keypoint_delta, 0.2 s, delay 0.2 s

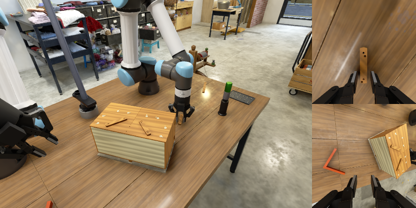R -293 329 309, 29 91 28, 63 -40 66, 32. L 114 589 721, -1 100 1, 97 1 -24, 30. Camera 619, -1 57 82, 100 3 0

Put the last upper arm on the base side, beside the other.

R500500500 L500503501501499499501499499
